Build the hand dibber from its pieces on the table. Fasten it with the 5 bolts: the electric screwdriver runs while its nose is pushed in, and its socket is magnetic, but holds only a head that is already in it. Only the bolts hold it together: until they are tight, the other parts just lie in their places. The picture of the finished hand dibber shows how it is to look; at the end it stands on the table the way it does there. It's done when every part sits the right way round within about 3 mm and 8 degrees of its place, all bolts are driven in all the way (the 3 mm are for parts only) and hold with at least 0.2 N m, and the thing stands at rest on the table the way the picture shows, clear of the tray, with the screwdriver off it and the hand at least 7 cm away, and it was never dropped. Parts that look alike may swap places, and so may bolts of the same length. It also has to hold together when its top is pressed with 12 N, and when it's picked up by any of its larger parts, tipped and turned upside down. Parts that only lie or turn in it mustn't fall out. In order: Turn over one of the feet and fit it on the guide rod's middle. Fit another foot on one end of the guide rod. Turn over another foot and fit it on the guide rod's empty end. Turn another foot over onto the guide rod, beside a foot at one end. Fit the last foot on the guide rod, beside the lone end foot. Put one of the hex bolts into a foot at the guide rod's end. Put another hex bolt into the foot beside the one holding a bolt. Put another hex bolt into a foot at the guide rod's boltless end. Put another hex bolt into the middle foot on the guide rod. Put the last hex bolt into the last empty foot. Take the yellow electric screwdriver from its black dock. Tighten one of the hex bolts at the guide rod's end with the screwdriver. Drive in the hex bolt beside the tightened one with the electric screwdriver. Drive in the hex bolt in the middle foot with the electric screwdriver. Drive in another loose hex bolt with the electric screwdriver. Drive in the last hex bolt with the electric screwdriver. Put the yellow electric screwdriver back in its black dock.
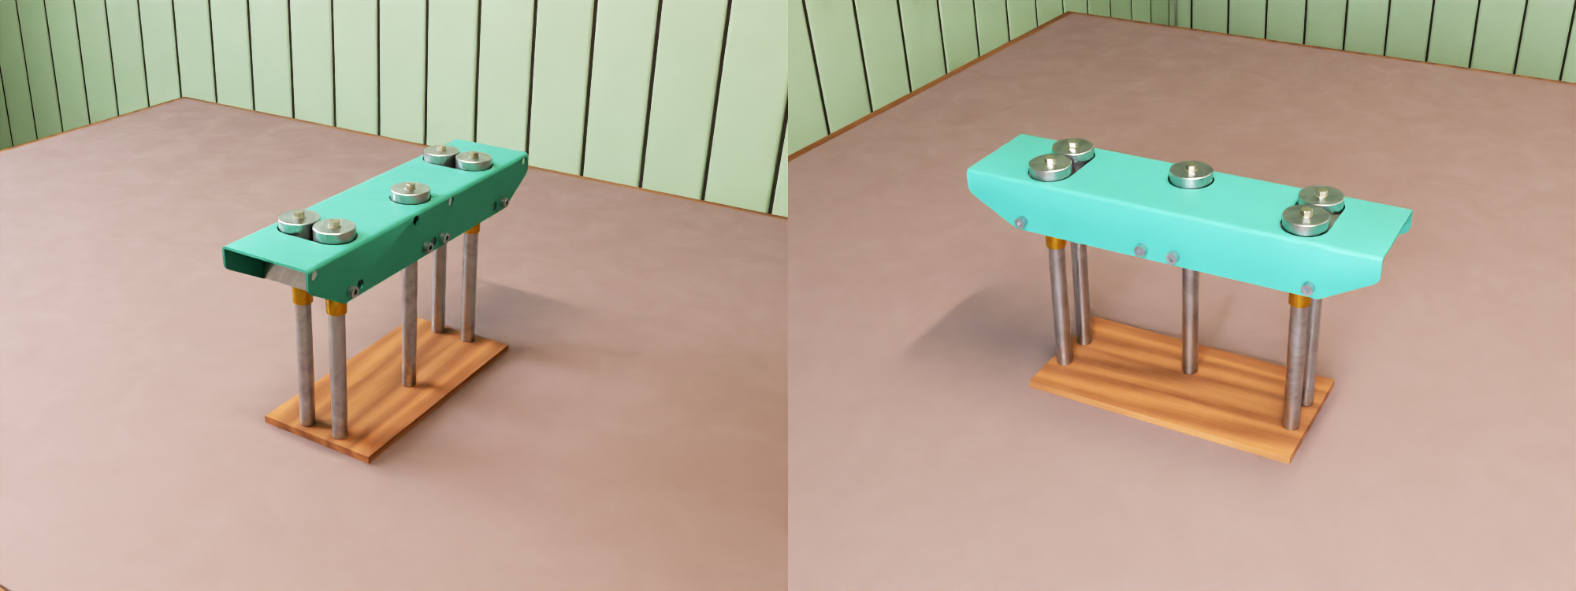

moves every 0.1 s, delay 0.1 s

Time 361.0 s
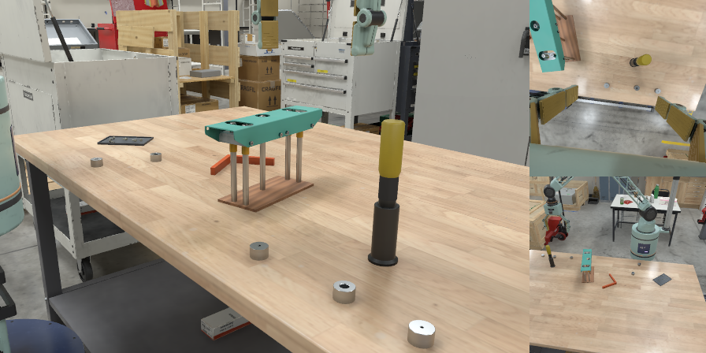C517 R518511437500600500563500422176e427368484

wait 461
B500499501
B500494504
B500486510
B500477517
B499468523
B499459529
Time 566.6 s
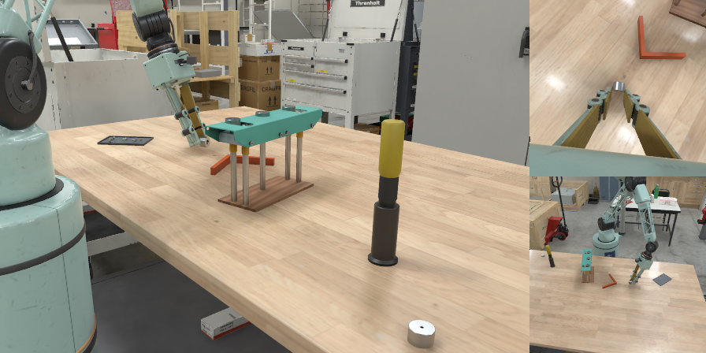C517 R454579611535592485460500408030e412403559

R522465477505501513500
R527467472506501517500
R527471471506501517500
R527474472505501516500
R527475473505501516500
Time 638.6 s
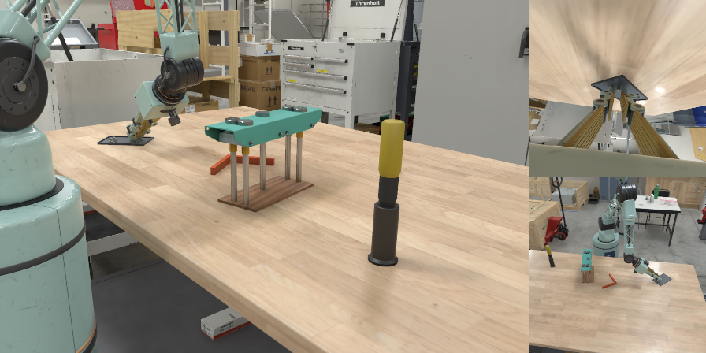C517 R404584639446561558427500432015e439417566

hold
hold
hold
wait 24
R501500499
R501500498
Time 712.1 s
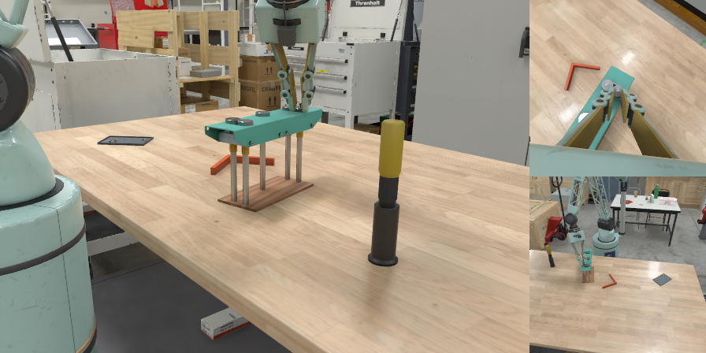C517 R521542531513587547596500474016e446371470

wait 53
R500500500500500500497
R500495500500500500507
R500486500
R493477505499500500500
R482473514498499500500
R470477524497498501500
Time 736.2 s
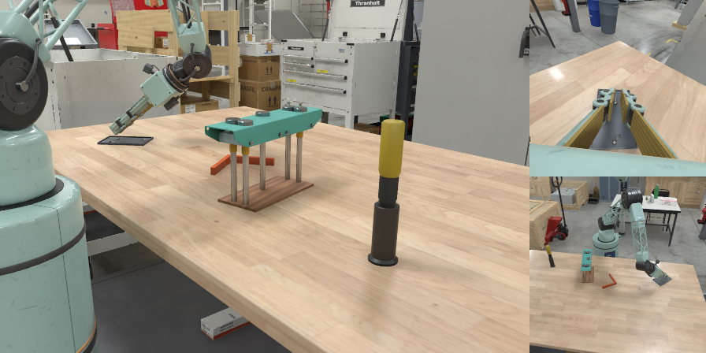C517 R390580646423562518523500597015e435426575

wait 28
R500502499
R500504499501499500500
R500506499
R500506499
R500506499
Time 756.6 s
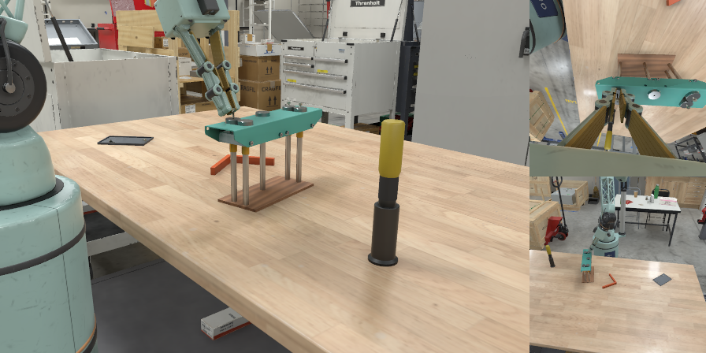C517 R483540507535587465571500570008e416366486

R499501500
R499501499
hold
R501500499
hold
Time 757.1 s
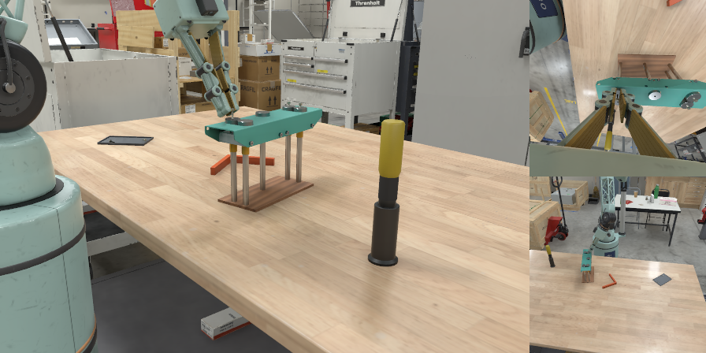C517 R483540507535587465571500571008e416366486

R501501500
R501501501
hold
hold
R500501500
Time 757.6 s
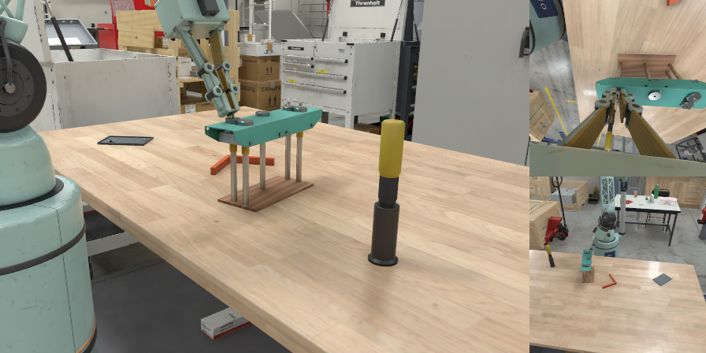C517 R483541507534587465571500570008e417367486

hold
R500502500
R500502500
R500502500
R500501500
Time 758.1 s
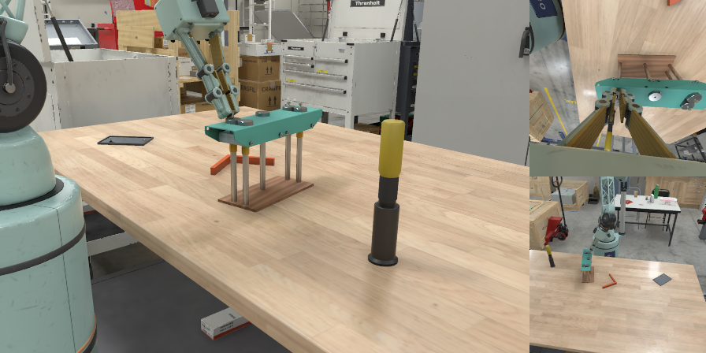C517 R483541507535587465571500570008e417367487

R500501500
hold
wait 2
R500500500500500500514
R500500500500500500508
hold
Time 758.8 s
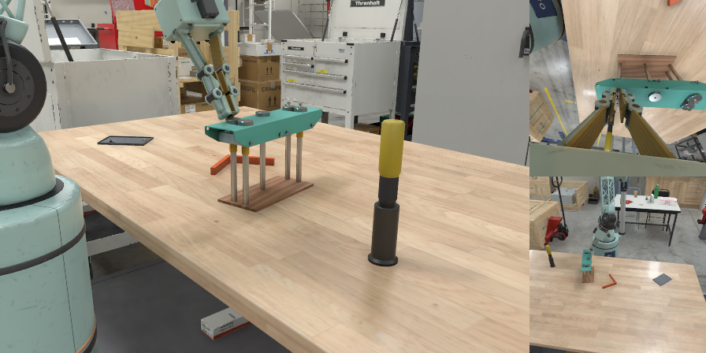C517 R483542507535587465571500570009e417367487

hold
hold
hold
hold
hold
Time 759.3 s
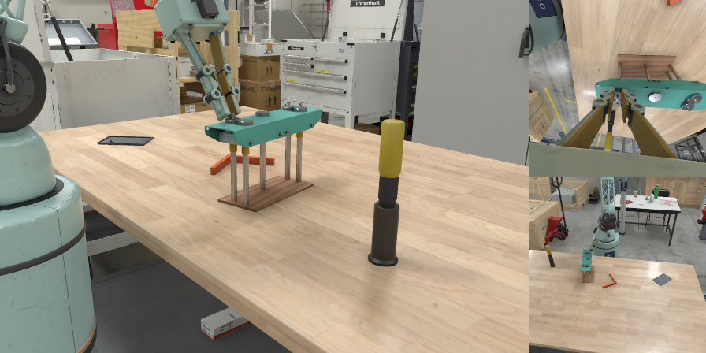C517 R483542507535587465571500570016e417367487

hold
hold
hold
hold
hold
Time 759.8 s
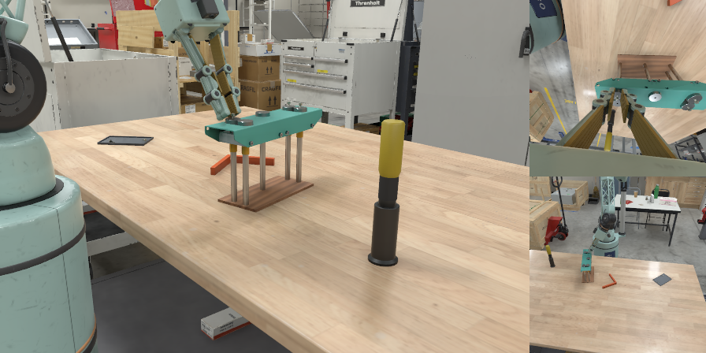C517 R483542507535587465571500570016e417367487

hold
hold
hold
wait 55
R500499500500500500497
R500491500500500500507
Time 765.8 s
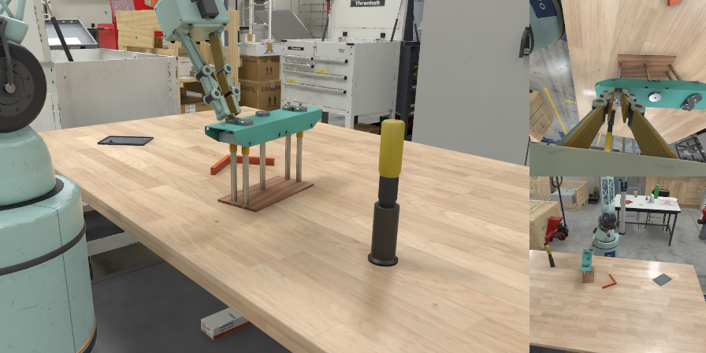C517 R483542507535587465571500570016e417367487

R498483503
R488483515501499502515
R477489530502499503500
R470497541503498503488
R466504543503498504500
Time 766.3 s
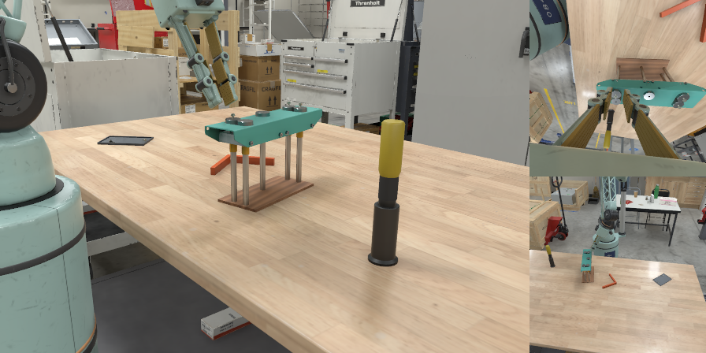C517 R478535513534588467570500571029e412365483

R465509544503498505500
R465511544504498506500
R465513544505498506500
R466513544505498506500
R465514544505498507500
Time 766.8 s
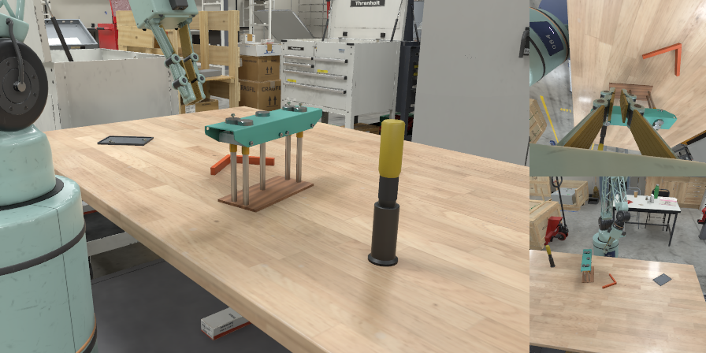C517 R461539536531591473567499574014e408367494

R465515544505498507500
R465516544505498507500
R466517545505498506500
R466517544505498506500
R466516544505497507500
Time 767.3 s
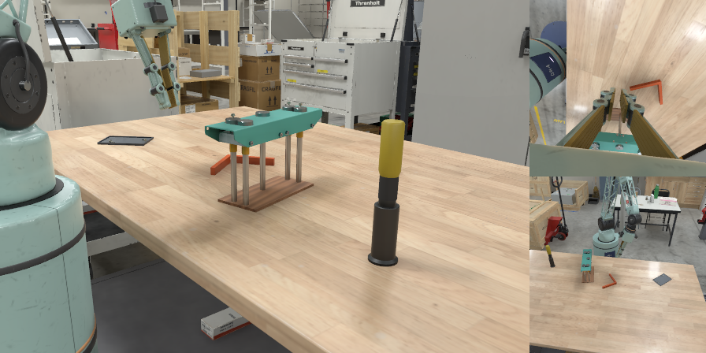C517 R443546559525594479565500576014e405372509

R466516543505497507500
R467517543505498506500
R466518543505498506500
R466519542505498506500
R466520543505498506500
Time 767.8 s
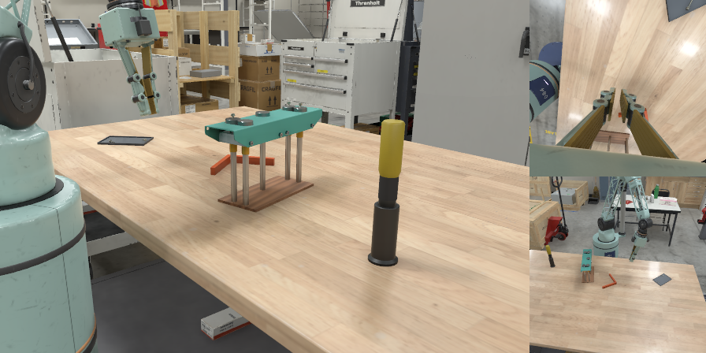C517 R426555582519597485561500579014e401378525

R466519543505498506500
R466519543505497506500
R466519543505497506500
R467521544505498506500
R467521543505498506500
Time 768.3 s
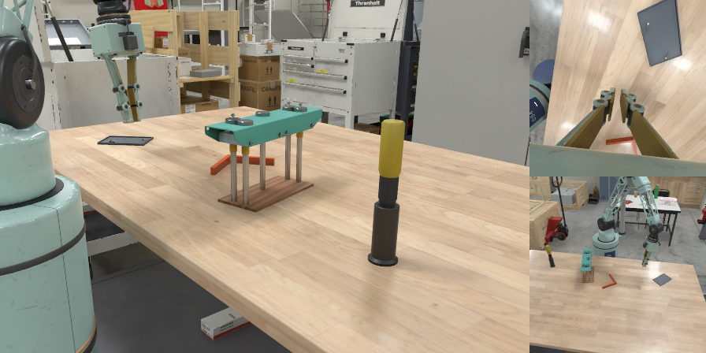C517 R409564605512599491558500581014e395387541

R467521542505498506500
R466521542505498506500
R468521541505498506500
R470521537504497505500
R477518529504498505500
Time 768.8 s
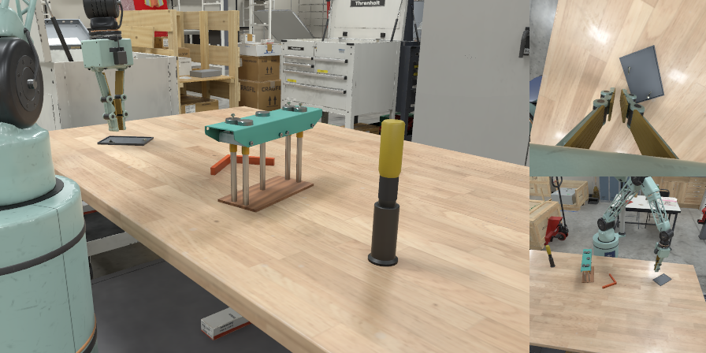C517 R392575627505600496555501583014e390399556

R483515522
R489510513
R493508508503499502500
R497504503
hold
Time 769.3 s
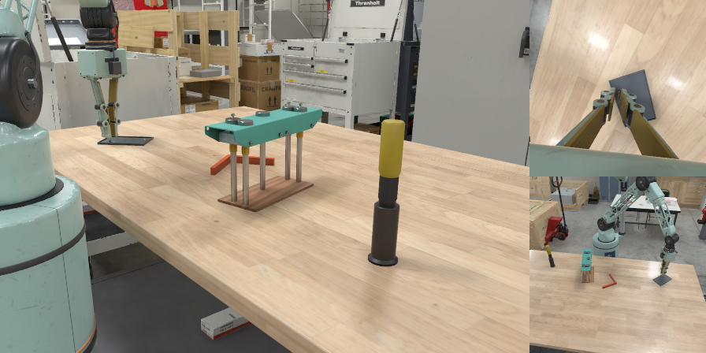C517 R384582638501600498553501585014e387406564

hold
hold
hold
hold
hold
hold
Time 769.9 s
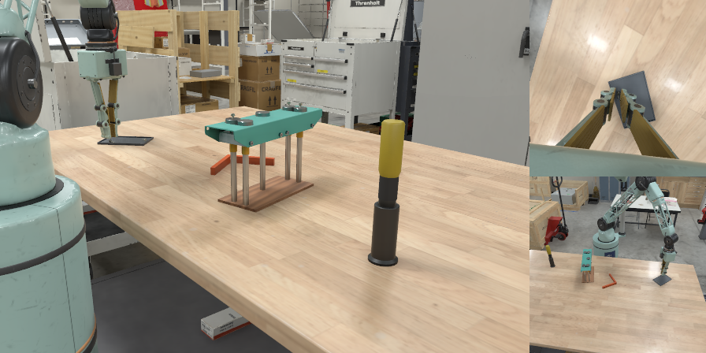C517 R384582638500600500553500585014e387405564

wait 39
R500502501
R500505501500499500500
R501506501500498500500
R501505500
R500504500
R500505500
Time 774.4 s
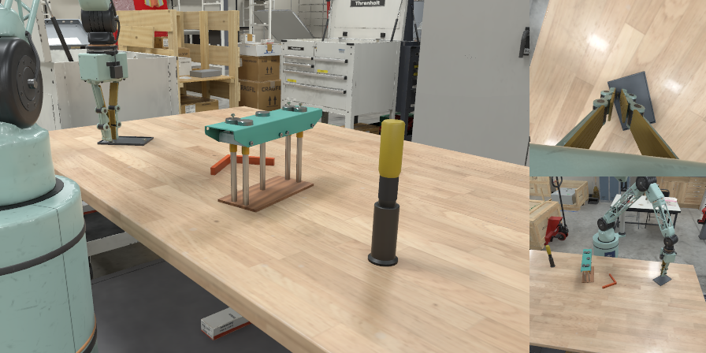C517 R384584638500600500551500586014e387406565

R500504500
R500503500
R500500500
hold
hold
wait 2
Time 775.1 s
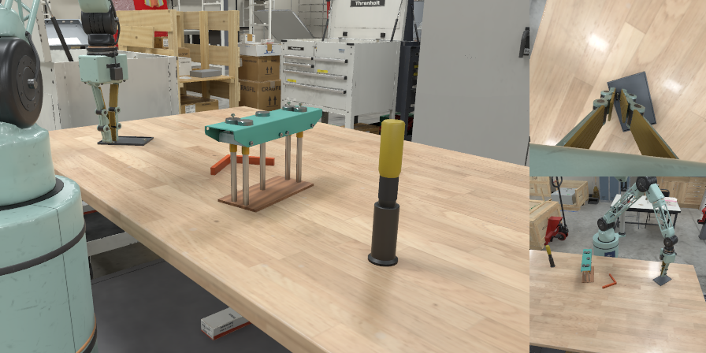C517 R384585638500600500552500586014e387407566

hold
hold
hold
R500501500
R500502500
R500503500
hold
R500500500
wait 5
R500500500500500500486
hold
hold
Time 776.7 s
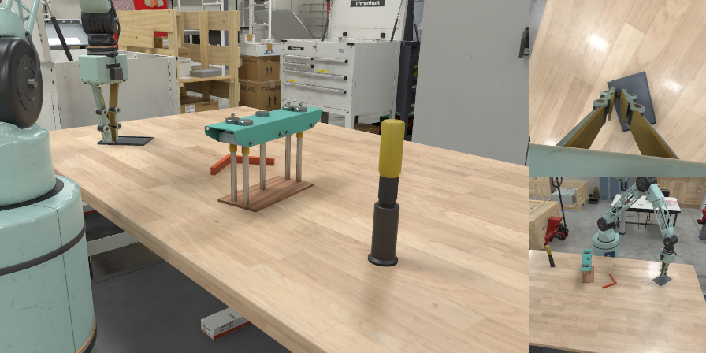C517 R384585638500600500552500586012e387407566

hold
hold
hold
hold
hold
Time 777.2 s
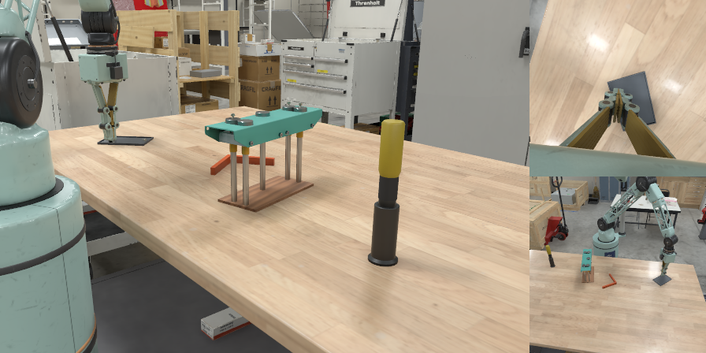C517 R384584638500600500552500586000e387407566

hold
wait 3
R499503500500500500514
R499503500500500500509
hold
hold
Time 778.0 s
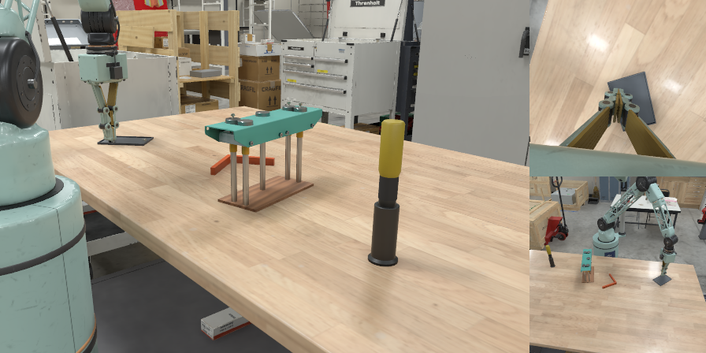C517 R384584638500600500552500586000e387407566

hold
hold
hold
hold
hold
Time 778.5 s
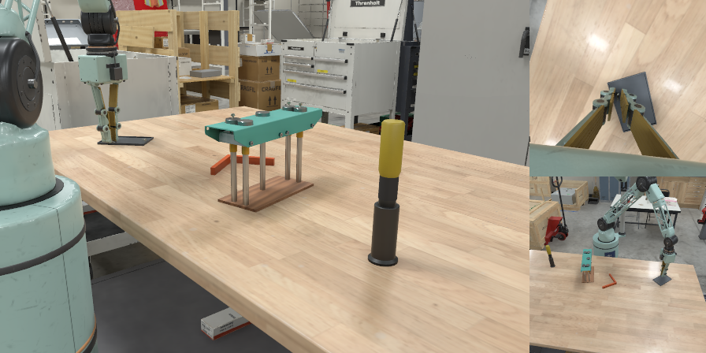C517 R384585638500600500552500586015e387407566

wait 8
R501500500500500500503
R501494501
R500489501
R499489500500500500495
R500495500
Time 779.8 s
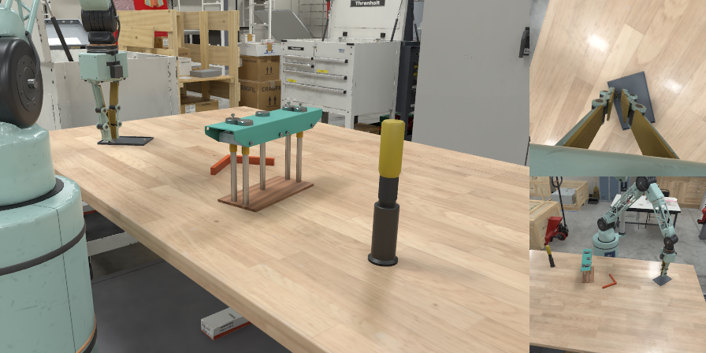C517 R384583638500600500552500586018e387406565

hold
hold
hold
hold
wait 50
R500501500500498500500
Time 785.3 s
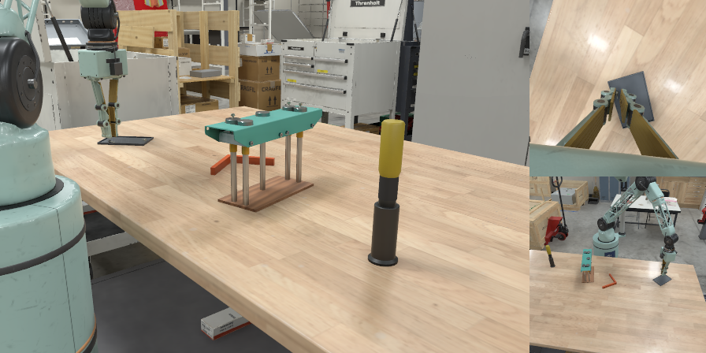C517 R384582638500600500552500586013e387405564

R500504500500495500500
R499506499500493500500
R499506499500493500500
R499505499500493500500
R500505500500493500500
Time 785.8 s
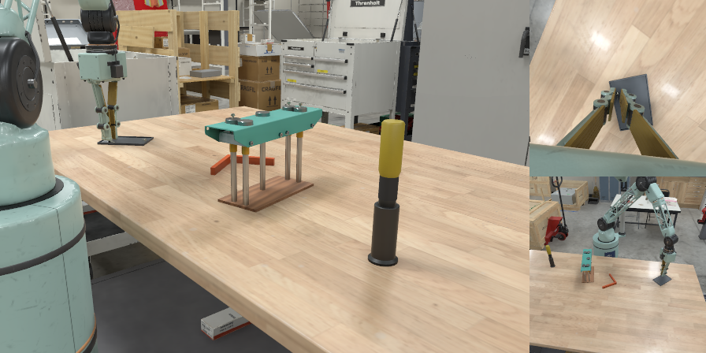C517 R384584638500600500543500590013e387406565

R500504500500495500500
R500503500
hold
R500502500
R500500500
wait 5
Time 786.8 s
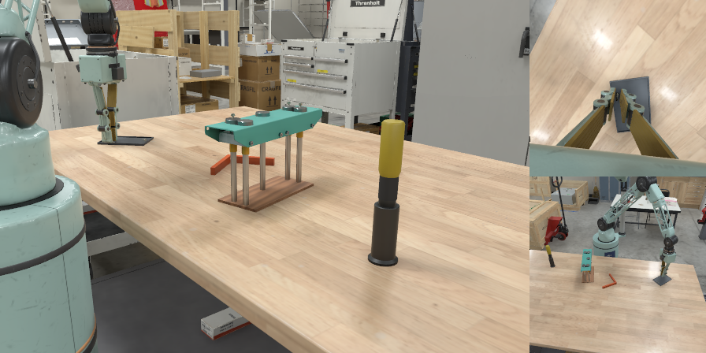C517 R384585638500600500538500593013e387407566

hold
R500501500
R500502500
hold
R500503499
R500504499
R500500500
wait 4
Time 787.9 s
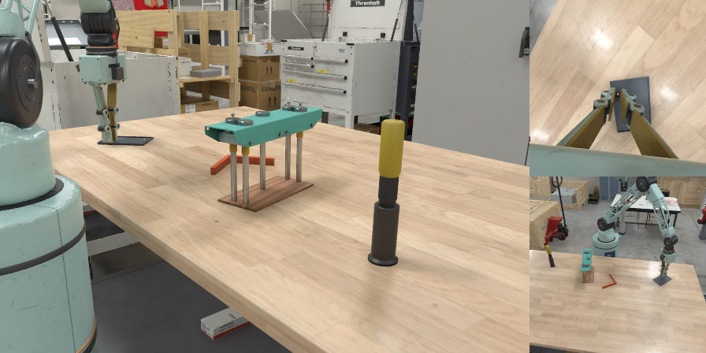C517 R384585638500600500538500593013e387407566

hold
hold
R500500500500500500487
hold
hold
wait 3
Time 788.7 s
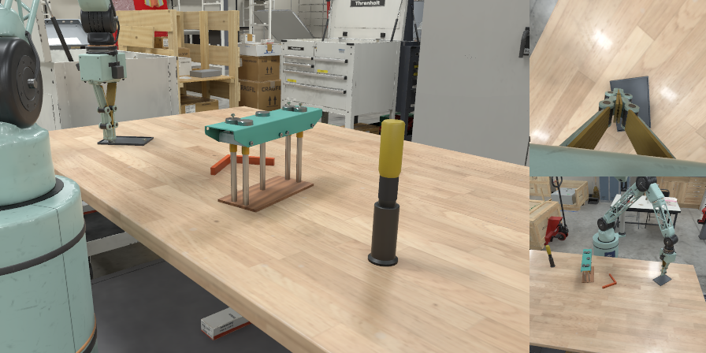C517 R384584638500600500538500593000e387407566

hold
hold
hold
hold
hold
R500503500500500500514
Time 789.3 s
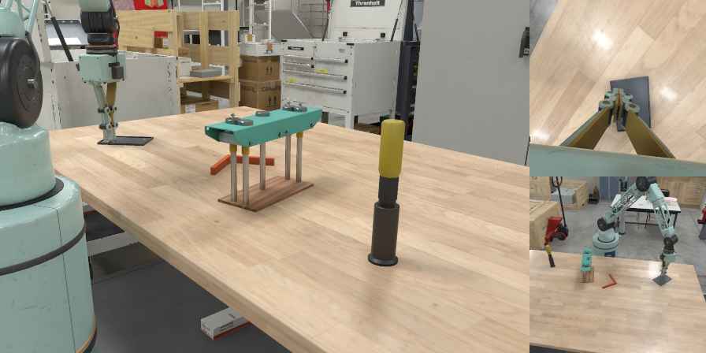C517 R384584638500600500538500593000e387407566

R500503500500500500509
hold
hold
hold
hold
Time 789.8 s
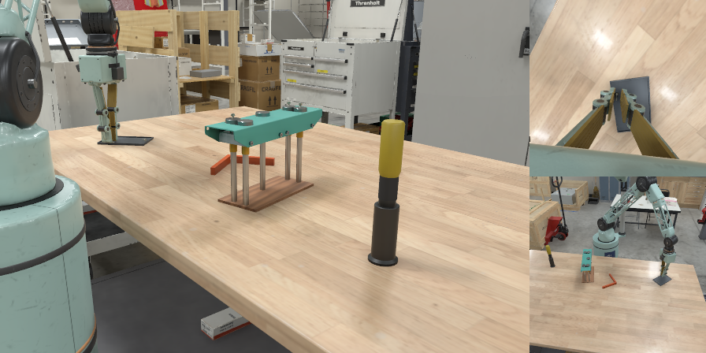C517 R384585638500600500538500593015e387407566

hold
hold
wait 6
R500497500500500500503
R500491500
R500488500
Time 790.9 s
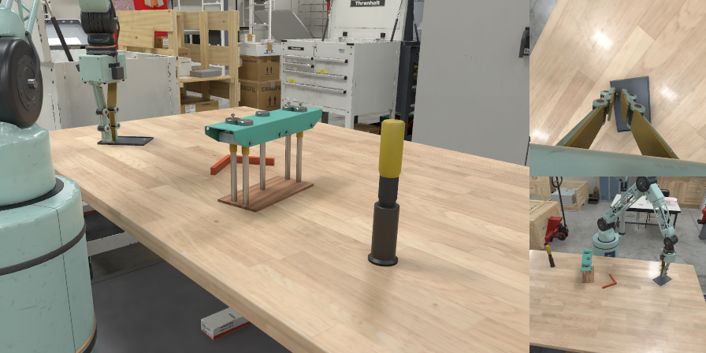C517 R384584638500600500538500593015e387407566

R500492500500500500495
hold
hold
hold
hold
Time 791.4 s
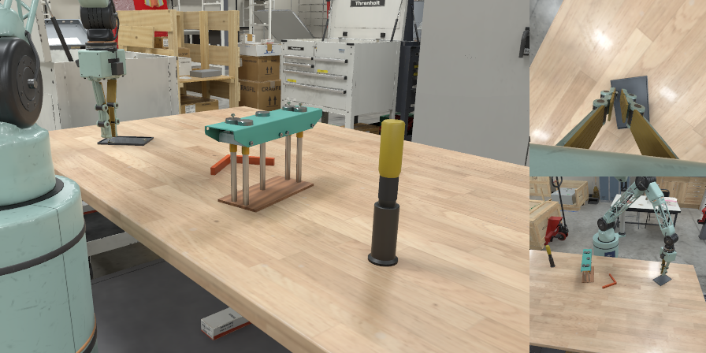C517 R384582638500600500538500593014e387405564

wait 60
R500502500500498500500
R500504499500497500500
R500506499500496500500
R499505499500496500500
R499505499
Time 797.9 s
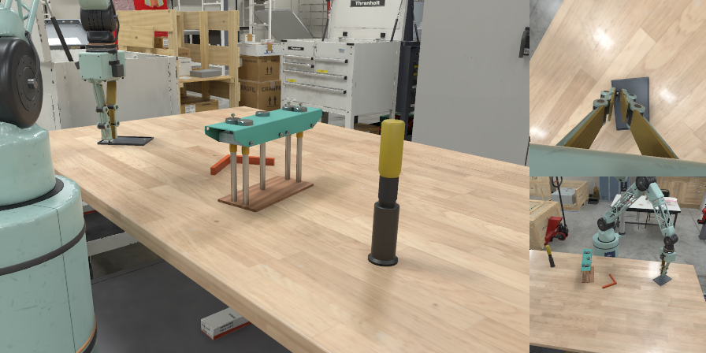C517 R384583637500600500533500594014e387406565

R500505500500499500500
R500504500
R500503500
hold
R500502500
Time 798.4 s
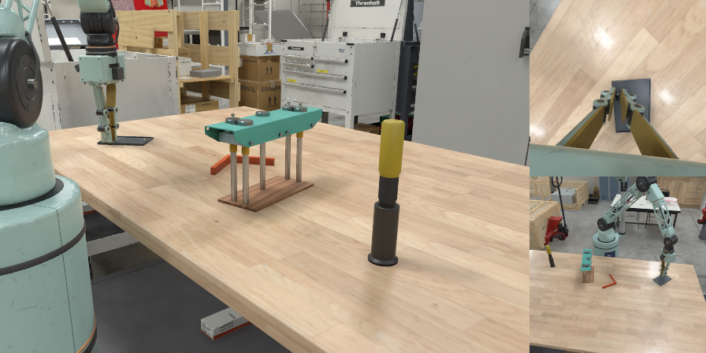C517 R384585637500600499532500595014e387407566

R500503500
R500500500
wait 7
R500501500
R500502500
hold
R500503500
R501504500
R500500500
hold
hold
hold
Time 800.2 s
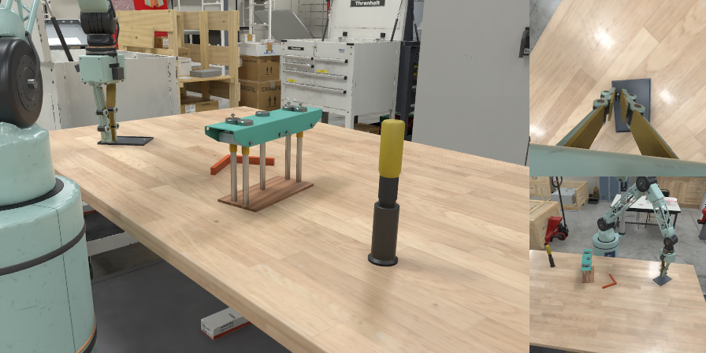C517 R384585637500600499532501595014e387407566

hold
hold
R500500500500500500486
hold
hold
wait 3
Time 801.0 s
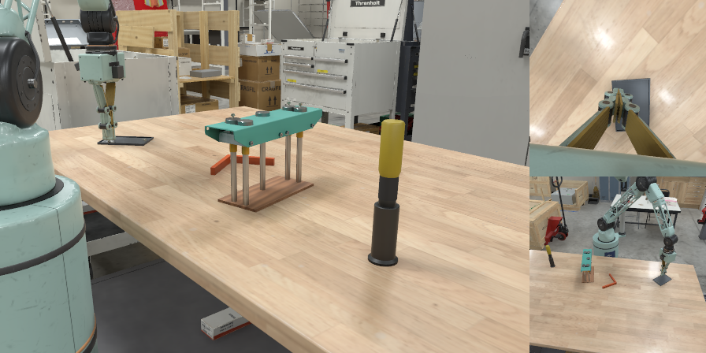C517 R384584637500600500532500595000e387406565

hold
R500500500
hold
hold
hold
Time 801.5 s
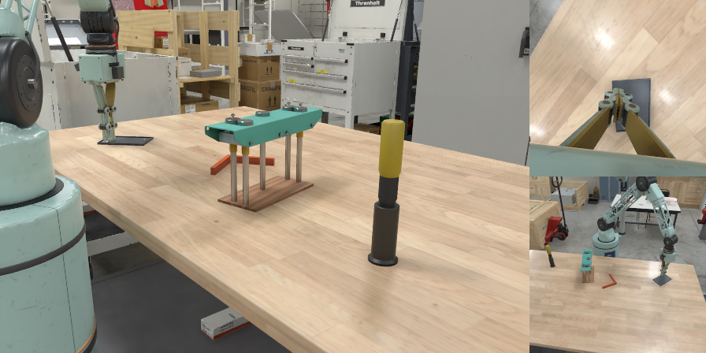C517 R384584637500600499532501595000e387407565

hold
hold
R500500500500500500515
hold
hold
hold
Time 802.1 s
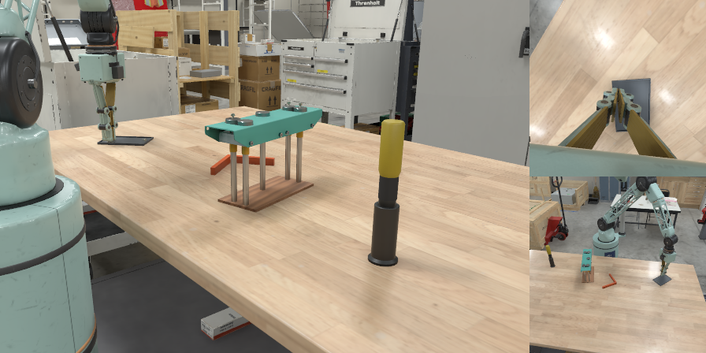C517 R384584637500600499532501595010e387406565

R500502500
hold
hold
hold
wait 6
R500500500500500500503
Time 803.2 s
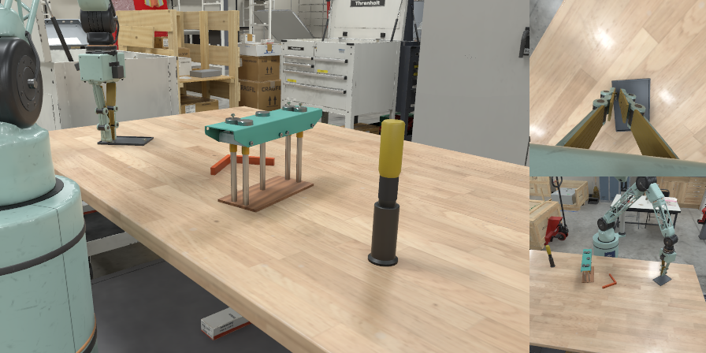C517 R384584637500600499532501595014e387406565

R500494500
R500491500
R500492500
R500498501501500500495
hold
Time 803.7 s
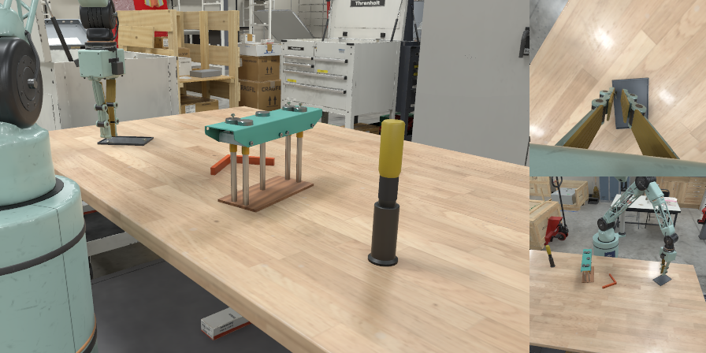C517 R384581637500600500532500595018e387405564

R500501500500500500500
hold
R500500500
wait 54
R500502499500498500500
R500504498500494500500
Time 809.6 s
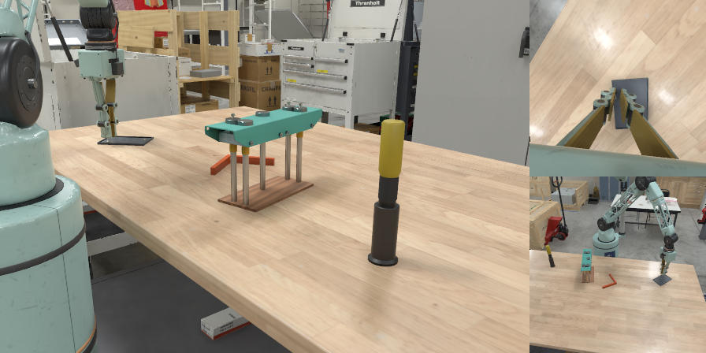C517 R384581637500600500532500595013e387405564

R499505498500492500500
R499505498500492500500
R500505497500492500500
R500505497500492500500
R500504498500494500500
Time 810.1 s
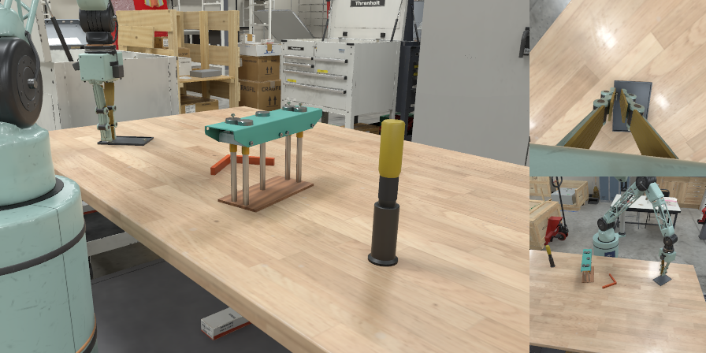C517 R383584636500600500519500598013e387406565

R499503499
R500502500
R500502500
hold
R500500500
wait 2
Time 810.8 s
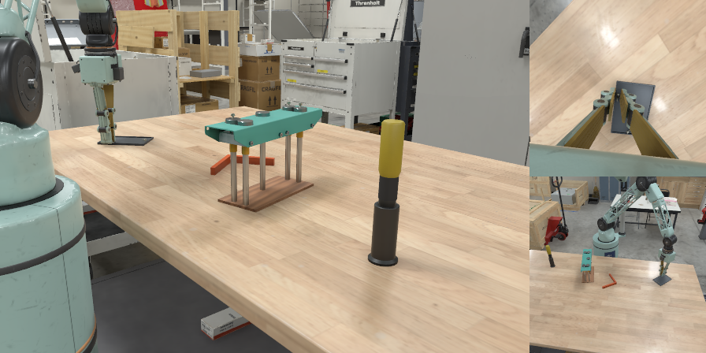C517 R383585636500600500514500599013e387406565

hold
hold
hold
hold
R500500501
R500501501
hold
R500503500
R500500500
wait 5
R500500500500500500487
